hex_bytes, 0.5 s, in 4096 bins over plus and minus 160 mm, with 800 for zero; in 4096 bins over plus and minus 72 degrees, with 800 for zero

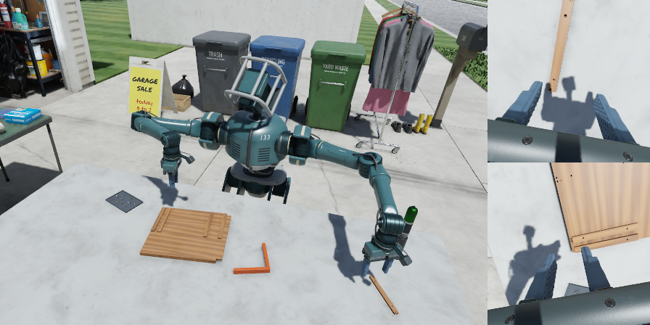R -262 777 1124, 0 100 0, -10 0 -100, 34. L 485 855 755, 0 100 0, -98 0 -19, 70. Base. Camera 930, 2 51 86, 100 -4 0

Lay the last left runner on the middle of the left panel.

800800800800800800B038008008008008008005D6800918800
